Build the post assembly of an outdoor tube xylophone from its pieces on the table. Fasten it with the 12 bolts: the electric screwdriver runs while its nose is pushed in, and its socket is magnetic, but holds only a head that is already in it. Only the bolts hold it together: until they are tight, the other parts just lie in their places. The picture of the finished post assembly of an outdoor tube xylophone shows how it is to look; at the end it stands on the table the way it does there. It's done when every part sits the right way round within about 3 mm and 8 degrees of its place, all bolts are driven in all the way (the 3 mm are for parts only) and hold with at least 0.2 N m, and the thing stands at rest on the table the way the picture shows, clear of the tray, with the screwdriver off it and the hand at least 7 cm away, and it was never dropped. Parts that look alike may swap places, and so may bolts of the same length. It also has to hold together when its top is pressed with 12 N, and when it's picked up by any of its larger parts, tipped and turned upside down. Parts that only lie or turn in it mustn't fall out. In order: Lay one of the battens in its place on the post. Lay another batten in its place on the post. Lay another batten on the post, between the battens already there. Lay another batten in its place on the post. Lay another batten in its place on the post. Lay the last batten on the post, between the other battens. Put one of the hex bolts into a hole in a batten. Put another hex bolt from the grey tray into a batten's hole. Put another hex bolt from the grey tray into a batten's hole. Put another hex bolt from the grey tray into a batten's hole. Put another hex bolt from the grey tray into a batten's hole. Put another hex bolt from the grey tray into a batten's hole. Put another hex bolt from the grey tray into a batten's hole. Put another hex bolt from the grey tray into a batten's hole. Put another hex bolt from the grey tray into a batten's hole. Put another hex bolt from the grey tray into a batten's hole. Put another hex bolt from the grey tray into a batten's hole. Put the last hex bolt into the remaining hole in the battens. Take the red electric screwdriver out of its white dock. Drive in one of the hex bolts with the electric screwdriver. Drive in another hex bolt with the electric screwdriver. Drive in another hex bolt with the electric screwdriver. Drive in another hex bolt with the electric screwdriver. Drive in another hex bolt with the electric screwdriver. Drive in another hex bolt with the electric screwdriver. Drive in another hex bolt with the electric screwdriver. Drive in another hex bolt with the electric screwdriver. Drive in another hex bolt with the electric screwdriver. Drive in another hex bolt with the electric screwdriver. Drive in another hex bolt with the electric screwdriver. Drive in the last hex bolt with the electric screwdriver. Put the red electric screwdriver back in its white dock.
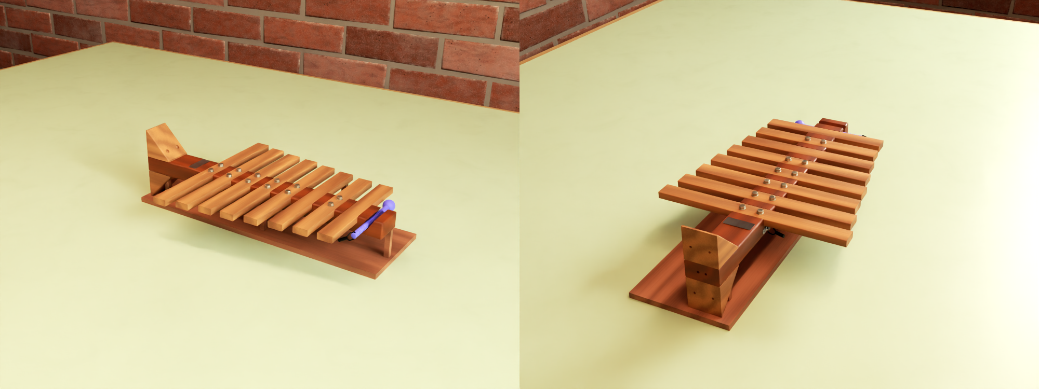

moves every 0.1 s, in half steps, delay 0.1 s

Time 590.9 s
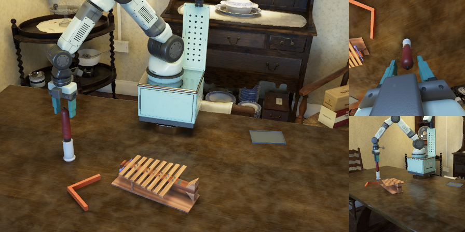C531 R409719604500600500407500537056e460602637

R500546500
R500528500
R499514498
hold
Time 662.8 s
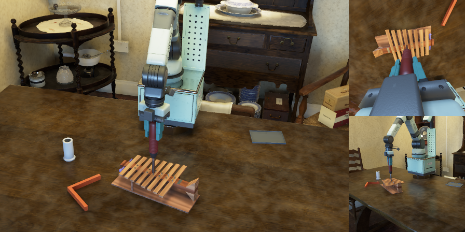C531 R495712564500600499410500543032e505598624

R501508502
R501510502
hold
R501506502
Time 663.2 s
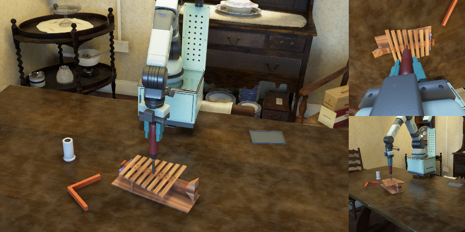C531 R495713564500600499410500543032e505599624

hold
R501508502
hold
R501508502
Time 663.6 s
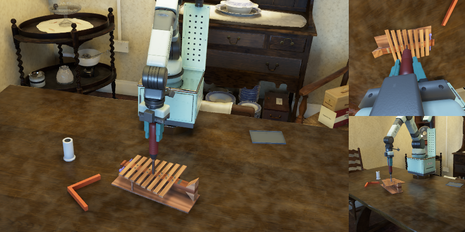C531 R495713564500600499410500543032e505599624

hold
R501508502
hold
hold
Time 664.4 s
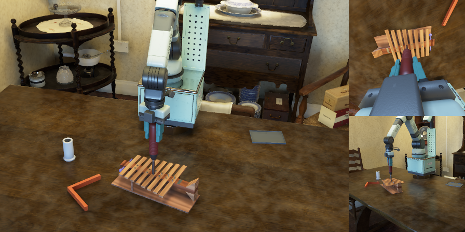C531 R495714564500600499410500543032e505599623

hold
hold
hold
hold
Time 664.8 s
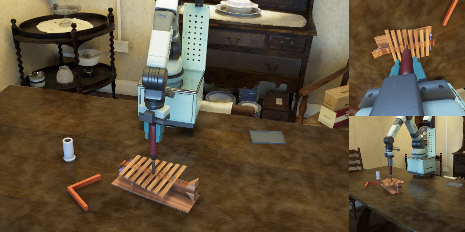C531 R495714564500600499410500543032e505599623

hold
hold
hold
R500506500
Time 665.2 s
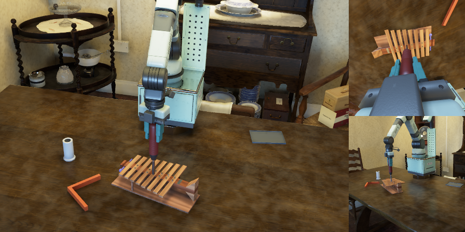C531 R495714564500600499410500543032e505599623

hold
R501508502
hold
hold
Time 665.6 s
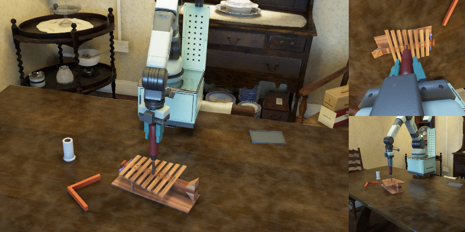C531 R495714564500600499410500543032e505599623

hold
hold
hold
hold
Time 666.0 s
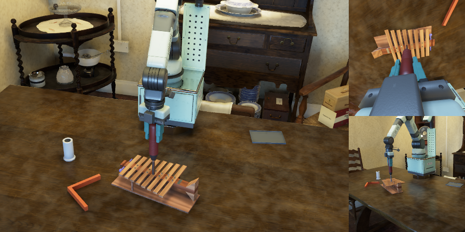C531 R495714564500600499410500543032e505599623

R500506500
hold
hold
R503508501
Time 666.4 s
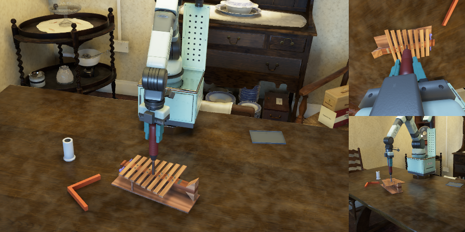C531 R495714564500600499410500543032e505599623

hold
R501508502
hold
hold
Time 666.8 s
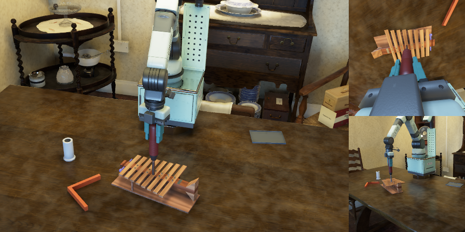C531 R495715564500600499410500543032e505599623

hold
hold
hold
hold
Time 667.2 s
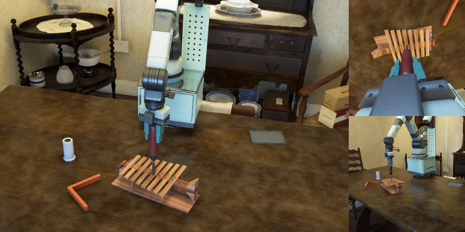C531 R495715564500600499410500543032e505599623

R501508502
hold
R501508502
hold
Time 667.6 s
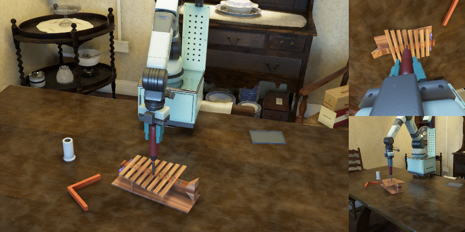C531 R495715564500600499410500543032e505599623

hold
hold
hold
hold
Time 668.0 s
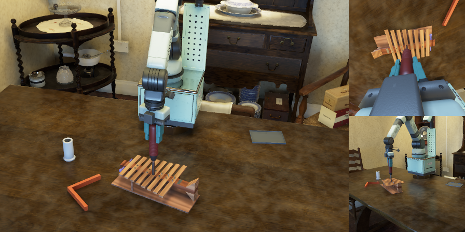C531 R495715564500600499410500543032e505599623

hold
hold
hold
hold
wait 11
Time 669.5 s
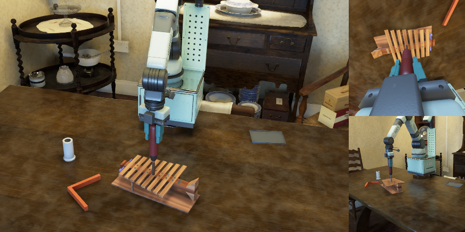C531 R495715564500600499410500543032e505599623

R501506502
R509504497504500505500
R520504491506500513500
R533508486512500521500
R542512481513500525500
R548516479514500529500
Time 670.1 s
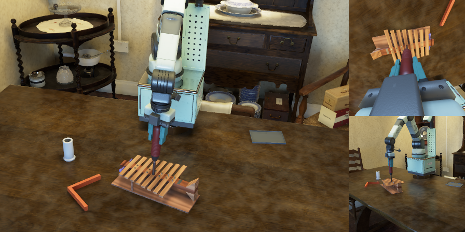C531 R499715562490599504410489543032e512602620

R548518479514500529500
R545520482514500527500
R539520484512500521500
R525514491508500512500
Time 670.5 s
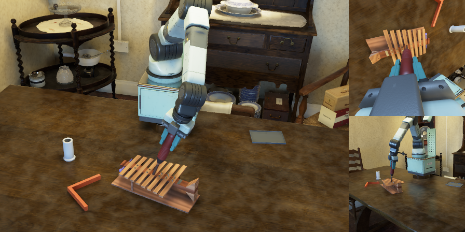C531 R508717558466593515416463540032e528613614

R511506496
R502494499501502496500
R499484503498502494500
R487476511495502487500
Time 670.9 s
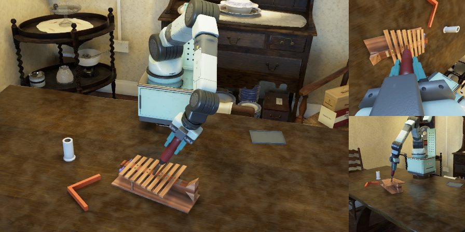C531 R511718556460590518419456539032e533617612

R472470518490500478500
R455472528484500465500
R449478535479500459500
R447482535480500460500
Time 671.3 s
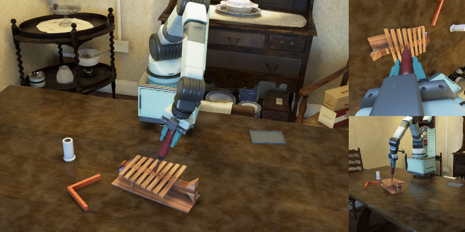C531 R506713560476596511413473542032e522606618

R453484529484500467500
R470492517491500480500
R486498507497500491500
hold
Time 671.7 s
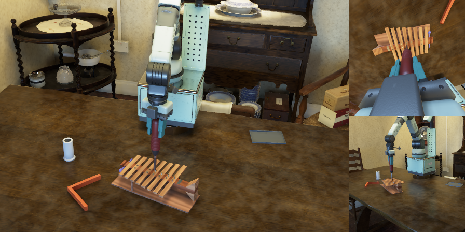C531 R497710566499600500410499544032e506597626

hold
R500500500
hold
hold
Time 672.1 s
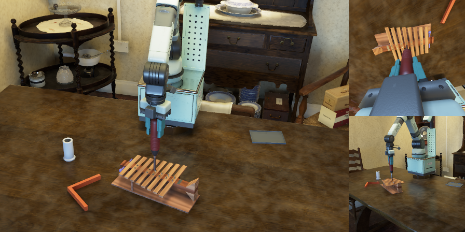C531 R496710566500600500410500544032e505597626

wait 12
R501498504
R503498509
R503498509
R502500506
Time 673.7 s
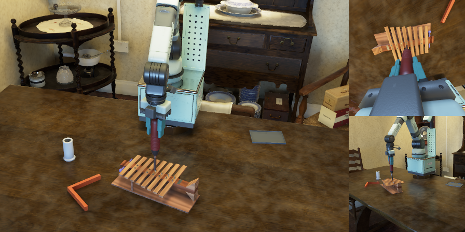C531 R497711567500600500410500544032e506597627

hold
R501500502
hold
hold
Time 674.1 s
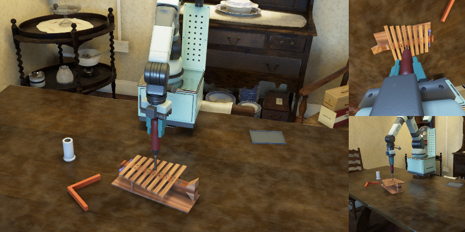C531 R497711568500600500410500544032e506597627

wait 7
R500500500
R502502499
R503506501
R501506502
R499506503
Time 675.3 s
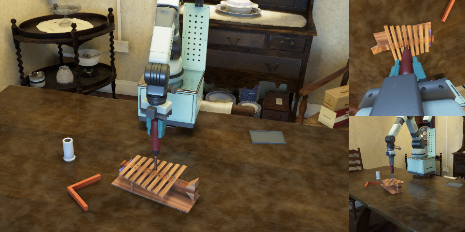C531 R497712568500600500410500544032e506597626

R500508500
R500508500
R500506500
R501506502
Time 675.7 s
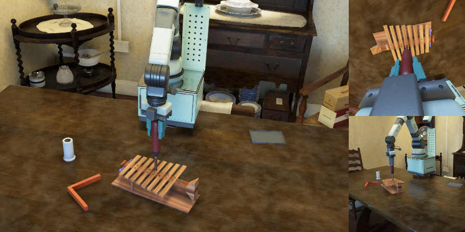C531 R497713568500600500410500544032e506597626

hold
R501506502
R500506500
hold
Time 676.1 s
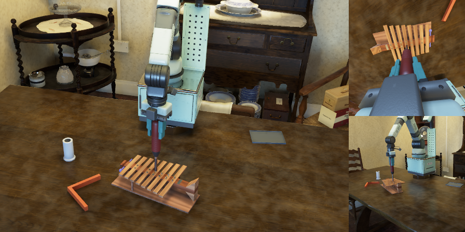C531 R497713568500600499410500544032e506597626

R500506500
R501508502
hold
hold
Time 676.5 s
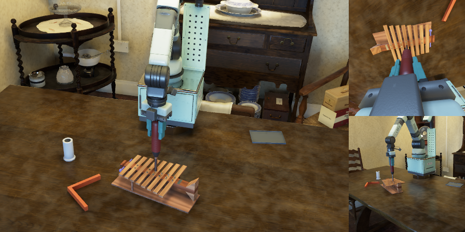C531 R497713568500600500410500544032e506597625

hold
R500506500
hold
hold
